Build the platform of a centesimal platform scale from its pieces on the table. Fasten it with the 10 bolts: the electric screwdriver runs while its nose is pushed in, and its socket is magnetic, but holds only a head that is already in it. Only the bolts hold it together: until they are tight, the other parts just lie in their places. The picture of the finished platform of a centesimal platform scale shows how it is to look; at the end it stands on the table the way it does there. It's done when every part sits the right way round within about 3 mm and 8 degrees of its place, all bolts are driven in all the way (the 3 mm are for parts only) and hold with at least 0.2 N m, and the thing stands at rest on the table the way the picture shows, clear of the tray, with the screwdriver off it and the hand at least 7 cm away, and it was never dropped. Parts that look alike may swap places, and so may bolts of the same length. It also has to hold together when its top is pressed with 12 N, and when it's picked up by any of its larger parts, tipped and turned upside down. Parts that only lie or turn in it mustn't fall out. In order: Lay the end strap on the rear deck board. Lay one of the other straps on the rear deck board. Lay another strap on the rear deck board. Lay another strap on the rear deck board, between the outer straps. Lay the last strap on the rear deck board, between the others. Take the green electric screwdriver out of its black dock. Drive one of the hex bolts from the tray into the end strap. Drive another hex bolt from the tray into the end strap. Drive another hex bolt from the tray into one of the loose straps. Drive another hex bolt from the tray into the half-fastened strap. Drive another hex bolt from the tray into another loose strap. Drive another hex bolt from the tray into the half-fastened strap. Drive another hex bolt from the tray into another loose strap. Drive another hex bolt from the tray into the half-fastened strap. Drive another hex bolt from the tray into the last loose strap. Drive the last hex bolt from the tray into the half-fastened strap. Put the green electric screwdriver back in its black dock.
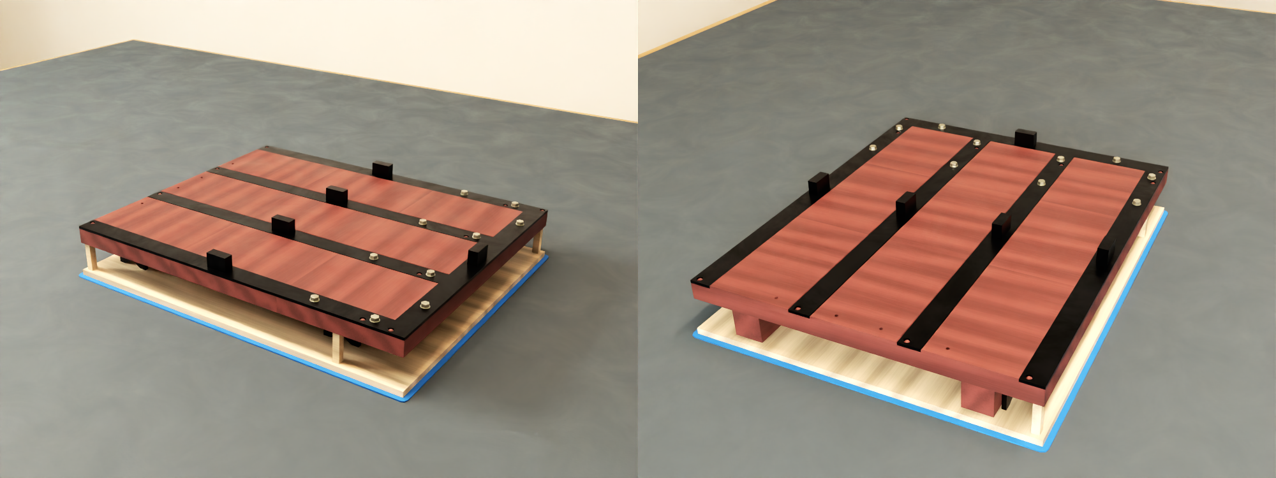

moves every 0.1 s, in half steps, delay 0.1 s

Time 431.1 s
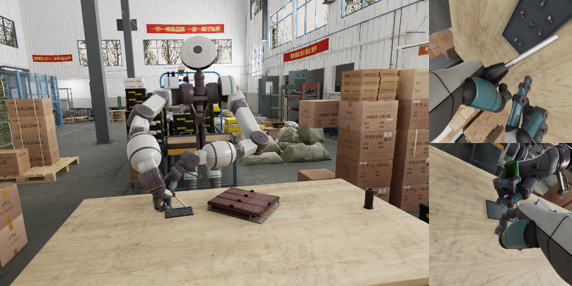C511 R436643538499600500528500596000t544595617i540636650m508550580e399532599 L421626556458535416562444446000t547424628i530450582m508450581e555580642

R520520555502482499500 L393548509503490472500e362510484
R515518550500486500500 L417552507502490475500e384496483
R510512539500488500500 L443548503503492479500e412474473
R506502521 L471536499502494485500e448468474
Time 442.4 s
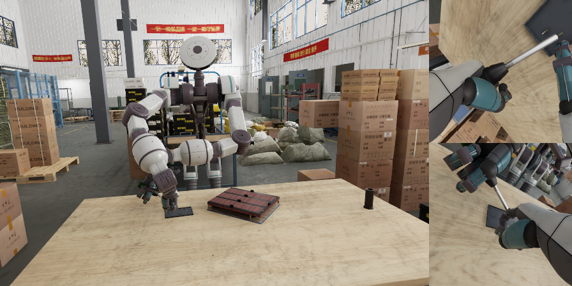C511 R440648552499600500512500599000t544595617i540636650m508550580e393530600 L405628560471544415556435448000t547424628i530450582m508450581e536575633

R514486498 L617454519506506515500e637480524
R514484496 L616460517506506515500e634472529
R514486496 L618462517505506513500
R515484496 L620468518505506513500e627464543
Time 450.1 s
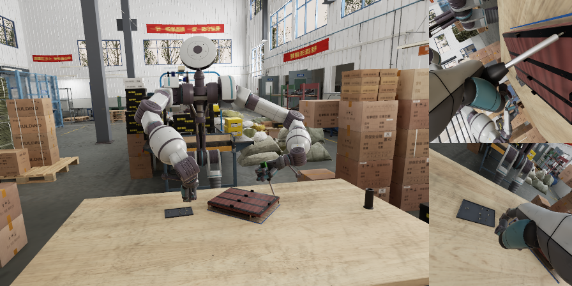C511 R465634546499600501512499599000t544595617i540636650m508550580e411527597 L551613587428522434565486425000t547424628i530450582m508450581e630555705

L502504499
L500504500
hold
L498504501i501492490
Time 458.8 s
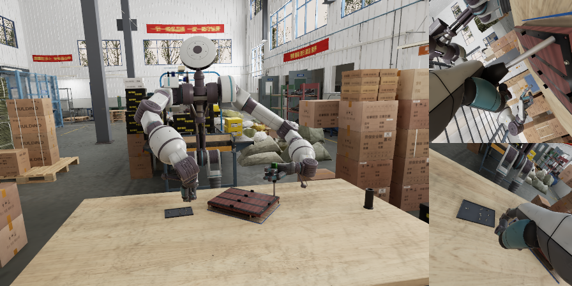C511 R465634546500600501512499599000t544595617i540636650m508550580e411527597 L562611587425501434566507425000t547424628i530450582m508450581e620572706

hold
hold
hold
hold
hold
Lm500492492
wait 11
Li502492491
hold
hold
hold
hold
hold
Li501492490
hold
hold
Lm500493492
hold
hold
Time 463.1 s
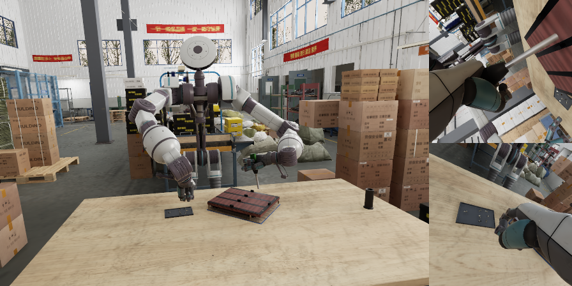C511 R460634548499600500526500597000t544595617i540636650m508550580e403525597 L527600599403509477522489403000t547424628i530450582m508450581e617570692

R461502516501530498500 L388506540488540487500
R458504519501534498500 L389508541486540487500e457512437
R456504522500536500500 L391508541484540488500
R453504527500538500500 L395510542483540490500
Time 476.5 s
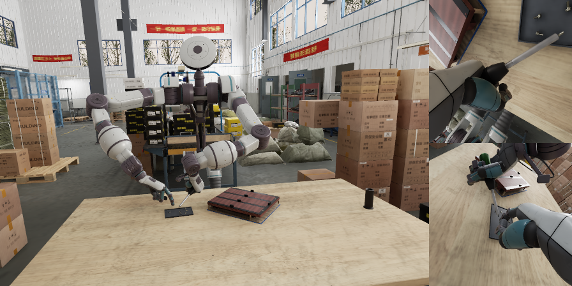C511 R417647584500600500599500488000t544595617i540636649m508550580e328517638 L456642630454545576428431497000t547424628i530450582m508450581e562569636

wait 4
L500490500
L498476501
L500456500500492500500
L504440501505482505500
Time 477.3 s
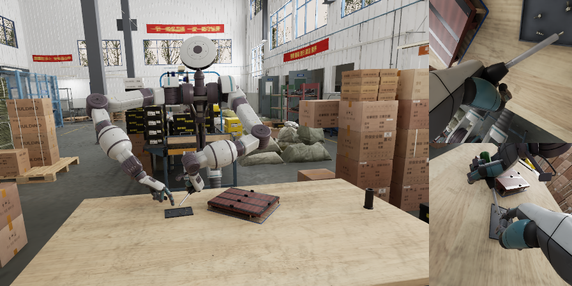C511 R417647584500600500599500488000t544595617i540636649m508550580e328517638 L456640630454545576428431497000t547424628i530450582m508450581e562569635

R500498500 L512434497511468510500
R499494498 L519442493517456510500
R498490494 L526450489520450511500
R496488491 L531456484522448513500m499493492
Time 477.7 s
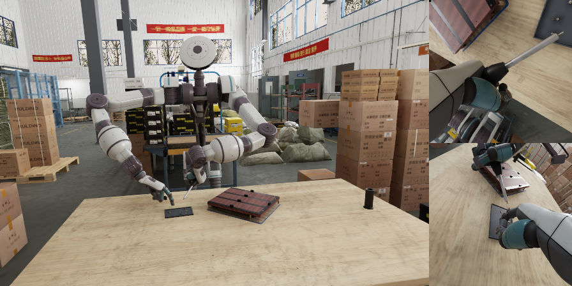C511 R417647584500600500599500488000t544595617i540636649m508550580e327517638 L457627629436538567434429477000t547424628i530450582m508450581e573568640

R494486485 L538460478521446511500
R494484483 L545464474523446510500
R493480481 L552468470523446508500
R493482481 L557472466523446508500m500493492
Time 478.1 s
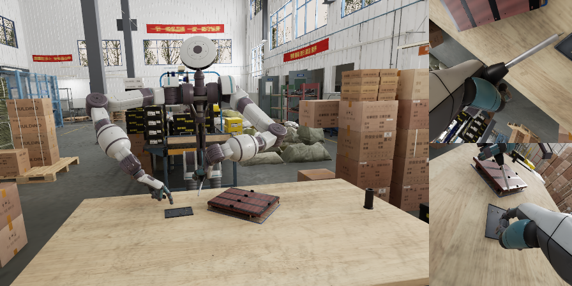C511 R416644581500600500599500488000t544595617i540636649m508550580e327516638 L463618624412523542455430444000t547424628i530450582m507450581e589570653

R493482481 L565474462523448508500e574492570
R493482481 L572476460524448506500
R493482479 L579474461524450504500
R492482477 L582476466522452507500m501493492
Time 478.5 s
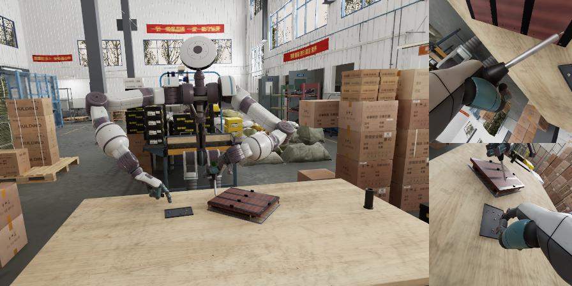C511 R414640578500600500599500488000t544595617i540636649m508550580e327515639 L476612615401514509485441421000t547424628i530450582m507450581e604568667

R491486480 L586478467522452507500
R493488479 L588482467522454505500
R492488477 L594480465522454505500
R490490478 L599482466522456505500
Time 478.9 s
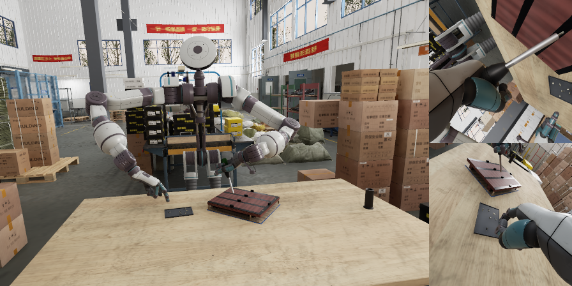C511 R413637573500600500599500488000t544595617i540636649m508550580e327514638 L494607606403511476516455412000t547424628i530450582m508450581e617564683

R490492478 L605486468524456504500
R492494477 L608488472522456505500e546458566
R492496477 L609492476522456505500
R492498477 L610496477522458507500
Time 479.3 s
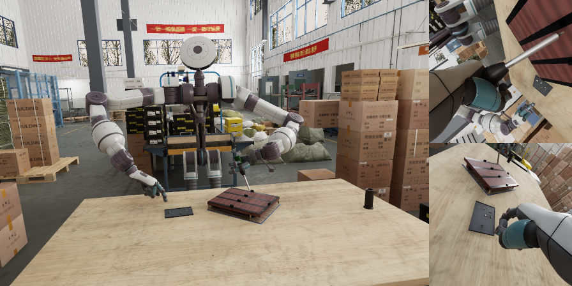C511 R411635568500600500599500488000t544595617i540636649m508550580e327514637 L516604597415514449546470416000t547424628i530450582m508450581e627557697

R493496479 L602502480520460505500
R494498483 L591512483516466504500
R495500489 L561524488511478503500
R496500493 L530534494506490500500
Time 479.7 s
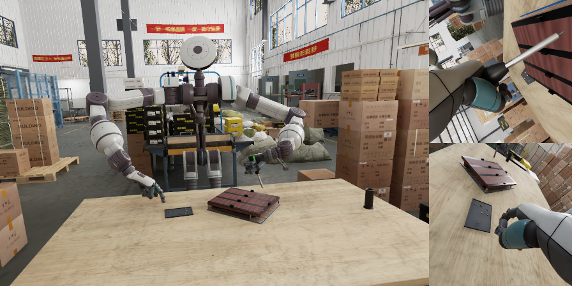C511 R409634564500600500599500488000t544595617i540636649m508550580e328515636 L539605592432520429569484429000t547424628i530450582m508450581e633550709

L506534498502496499500
R499500498 L500526500m500493492
L498514501
hold
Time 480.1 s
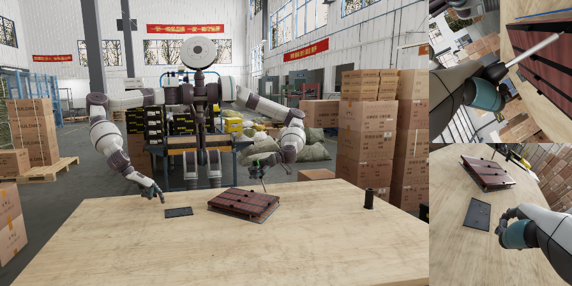C511 R409634563500600500599500488000t544595617i540636649m508550580e329515636 L543611591435521427572486432000t547424628i530450582m508450581e632552710

hold
L501498502503500497500
hold
hold
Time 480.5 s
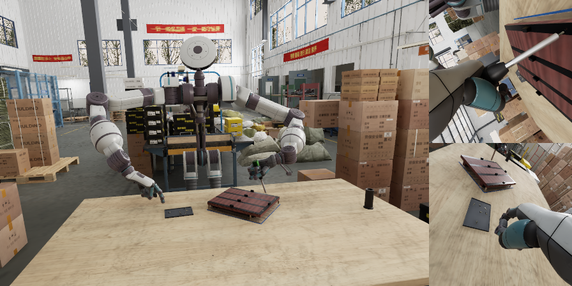C511 R409634563500600500599500488000t544595617i540636649m508550580e329515636 L543612591436521427572486432000t547424628i530450582m508450581e632552710

L498500501502500499500
hold
hold
hold
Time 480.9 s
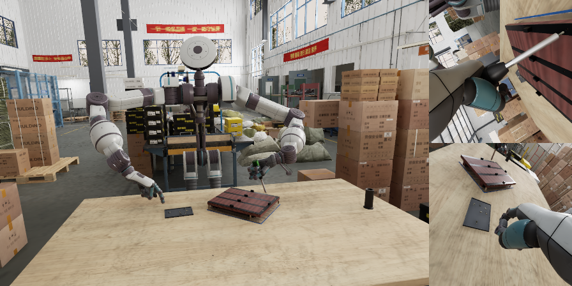C511 R409634563500600500599500488000t544595617i540636649m508550580e329515636 L542612591436522427573487432000t547424628i530450582m508450581e632552710

hold
Li502492490
hold
hold
Lm499492492
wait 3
Li501492491
hold
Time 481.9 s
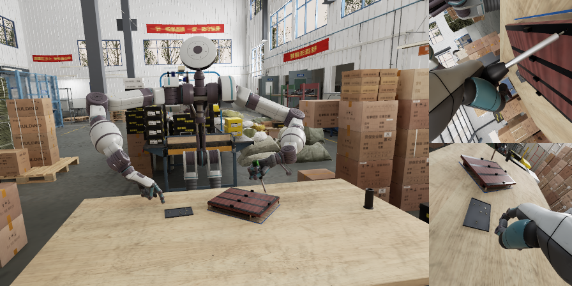C511 R409634563500600500599500488000t544595617i540636649m508550580e329515636 L542612591436522427573487432000t547424628i530450582m507450581e632552710

Lm500492492
hold
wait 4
Lm501492492
hold
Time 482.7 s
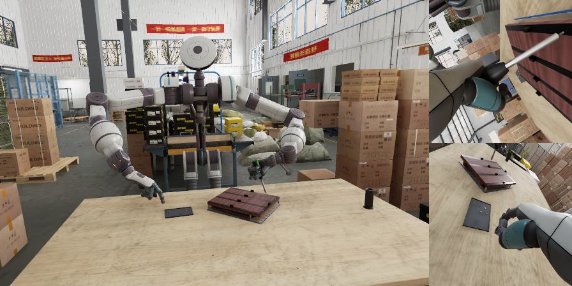C511 R409634563500600500599500488000t544595617i540636649m508550580e329515636 L542612591436522427573487432000t547424628i530450582m507450581e632552710

hold
Li501492490
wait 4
Lm500492492
Li500492491
hold
hold
hold
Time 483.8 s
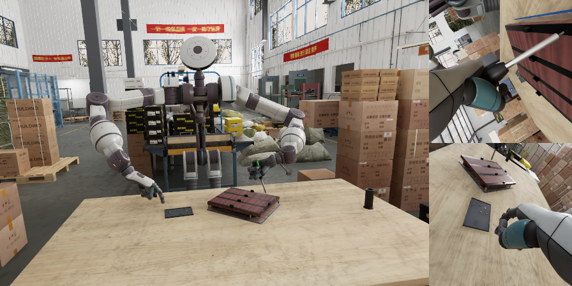C511 R409634563500600500599500488000t544595617i540636649m508550580e329515636 L542612591436522427573487432000t547424628i529450582m508450581e632552710

hold
Li501492490m500492493
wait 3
Lm500493492
Li502492490
hold
hold
L500500500
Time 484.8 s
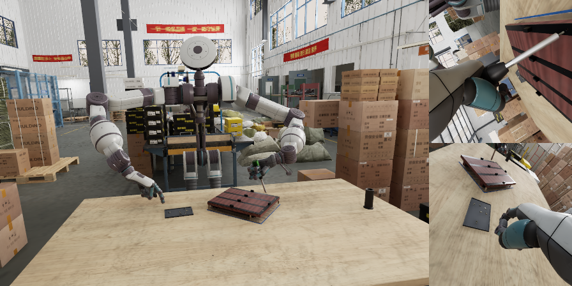C511 R409634563500600500599500488000t544595617i540636649m508550580e329515636 L542612591436522427573487432000t547424628i530450582m508450581e632552710

L500502500
L502504499
L504506499
L504506499
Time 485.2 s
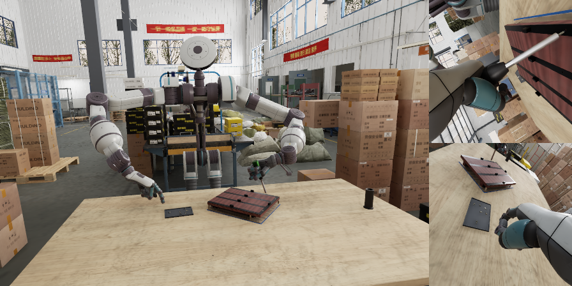C511 R409634563500600500599500488000t544595617i540636649m508550580e329515636 L543613591436522427573487432000t547424628i530450582m508450581e632552710

L502506499
L501504502
L499502502
L496502501
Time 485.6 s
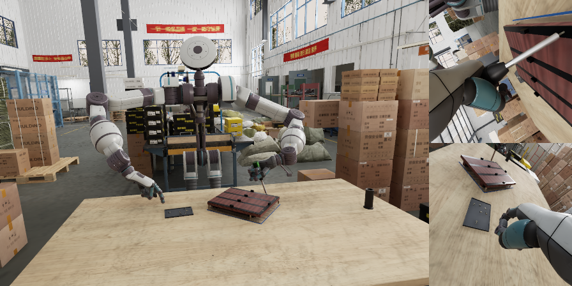C511 R409634563500600500599500488000t544595617i540636649m508550580e329515636 L543614591436522427573487432000t547424628i530450582m508450581e632553710

L496502499
L496502499
L496500499i501492491
L496500501501500502500
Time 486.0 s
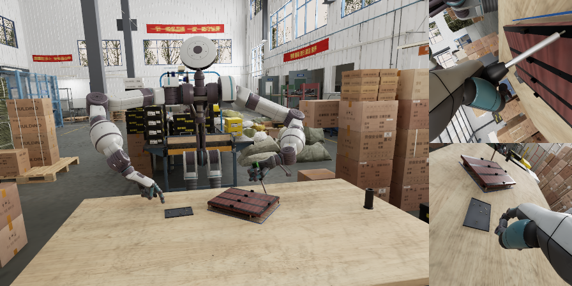C511 R409634563500600500599500488000t544595617i540636649m508550580e329515636 L542614591436523427572486432000t547424628i530450582m508450581e632553709

L507494502498500509500
L519488503498500517500
L528484503497500521500
L530484503498500523500m500493491
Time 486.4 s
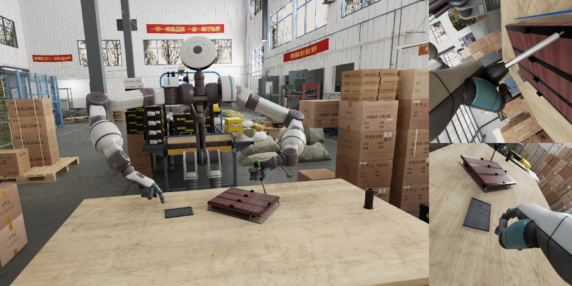C511 R409634563500600500599500488000t544595617i540636649m508550580e329515636 L544612592434517427573492432000t547424628i530450582m508450581e632554711

L530488503498500523500
L530490503497500521500
L530490503497498521500
L530490503497498519500e492512502
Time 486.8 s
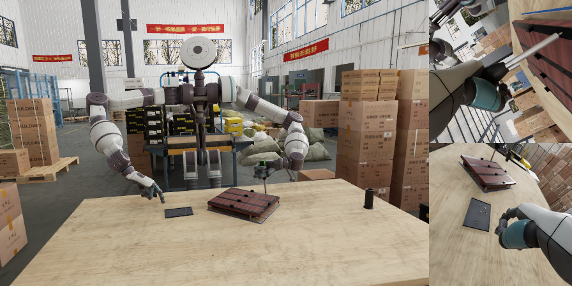C511 R409634563500600500599500488000t544595617i540636649m508550580e329515636 L551609592432505427574502432000t547424628i530450582m508450581e630558713

L521494501499500513500
hold
Lm500492492
hold
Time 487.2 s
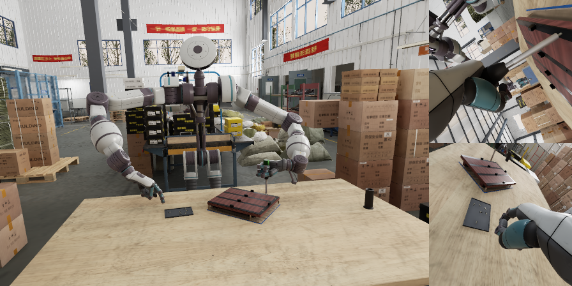C511 R409635563500600500599500488000t544595617i540636649m508550580e329515636 L554608593432499426573508432000t547424628i530450582m508450581e629559713

hold
hold
L501504502
L500508500
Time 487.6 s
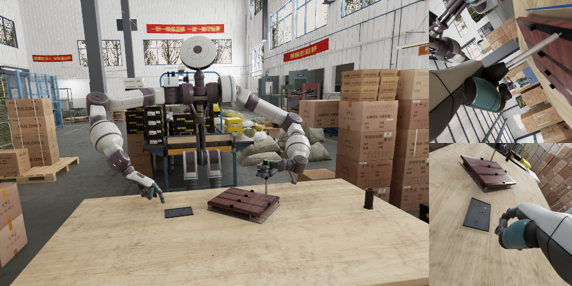C511 R409634563500600500599500488000t544595617i540636649m508550580e329515636 L554608592432499426573508433000t547424628i530450582m508450581e629559713

L500512500
L500514500
hold
L501506502498500501500i501492490
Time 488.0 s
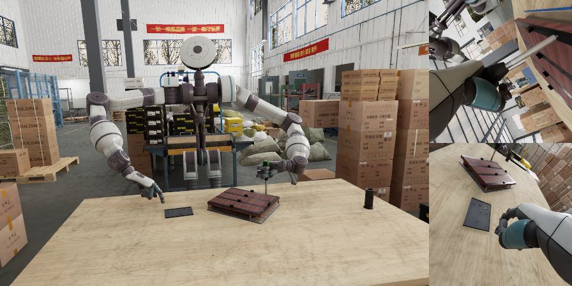C511 R409634563500600500599500488000t544595617i540636649m508550580e329515636 L554610592432500426573508433000t547424628i530450582m507450581e629560713

L501506502m500492493
L501508502
hold
L502508501
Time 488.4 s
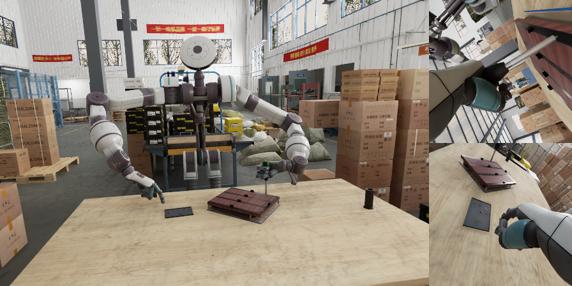C511 R409635563500600500599500488000t544595617i540636649m508550580e329515636 L554610592432500426574508433000t547424628i530450582m507450581e629560713

hold
L502510501
hold
L501508502
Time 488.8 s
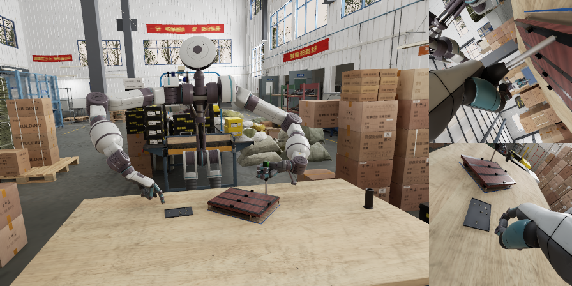C511 R409634563500600500599500488000t544595617i540636649m508550580e329515636 L554610592432500426574508433000t547424628i530450582m507450581e629560713

L501508502
Lm500493492
L502508501
L502510501
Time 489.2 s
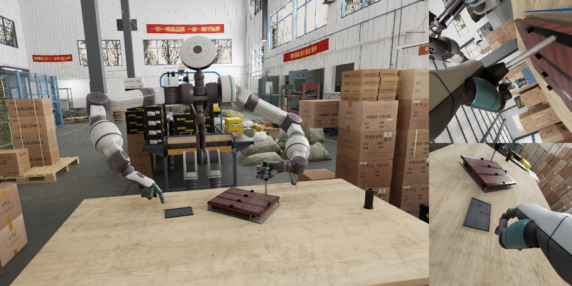C511 R409634563500600500599500488000t544595617i540636649m508550580e329515636 L554610592433500426574508433000t547424628i530450582m507450581e629560713

hold
hold
hold
hold
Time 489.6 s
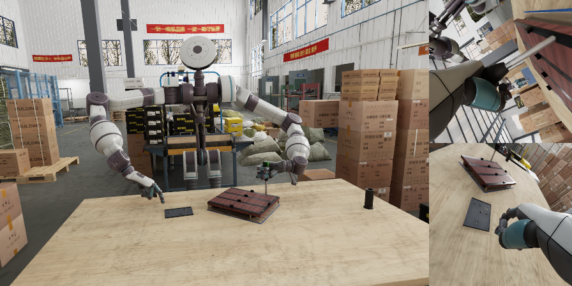C511 R409634563500600500599500488000t544595617i540636649m508550580e329515636 L554611592433500426574508433000t547424628i530450582m507450581e629560712

hold
hold
L501510502
Lm501493492
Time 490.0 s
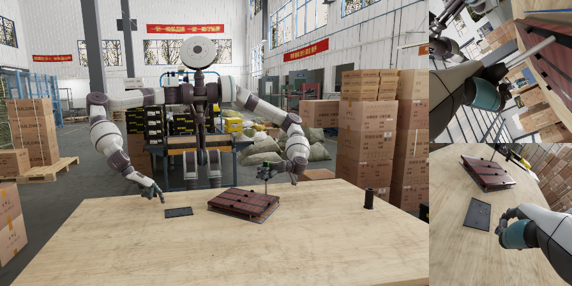C511 R409634563500600500599500488000t544595617i540636649m508550580e329515636 L554611592433500426574508433000t547424628i530450582m507450581e629560712

hold
hold
hold
L501510504
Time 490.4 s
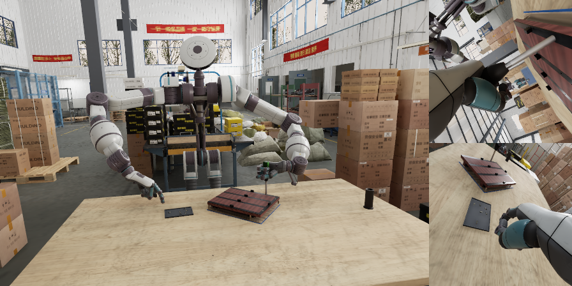C511 R409634563500600500599500488000t544595617i540636649m508550580e329515636 L554611592433500426574508433000t547424628i530450582m508450581e628560712

hold
L501510502
hold
hold
